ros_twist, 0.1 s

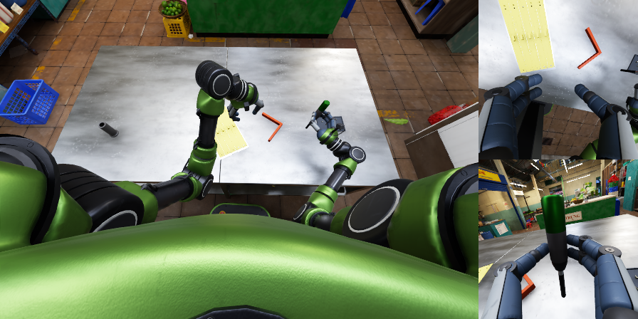R 583 -338 928, 97 22 -1, 22 -97 -14, 23, tips 0 -21 144, 12 19 145, -12 20 146. L 480 0 1047, 18 -7 -98, 26 -96 12, 50, tips 0 34 145, 12 -33 146, -12 -33 146. Base. Camera 89 2 1577, 36 2 -93, 6 -100 0

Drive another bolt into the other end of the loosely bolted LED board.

right_twist: {linear: {x: 0.054, y: -0.189, z: -0.026}, angular: {x: -0.16, y: 0.00, z: -0.52}}
right_gripper: {position: 0.009}
right_thumb: {thumb_x: 0.000, thumb_y: 0.000, thumb_z: 0.000}
right_index: {index_x: 0.000, index_y: 0.000, index_z: 0.000}
right_middle: {middle_x: 0.000, middle_y: 0.000, middle_z: 0.000}
left_twist: {linear: {x: 0.000, y: 0.000, z: 0.000}, angular: {x: 0.00, y: 0.00, z: 0.00}}
left_gripper: {position: 0.050}
left_thumb: {thumb_x: 0.000, thumb_y: 0.000, thumb_z: 0.000}
left_index: {index_x: 0.000, index_y: 0.000, index_z: 0.000}
left_middle: {middle_x: 0.000, middle_y: 0.000, middle_z: 0.000}
cmd_vel: {linear: {x: 0.000, y: 0.000}, angular: {z: 0.00}}
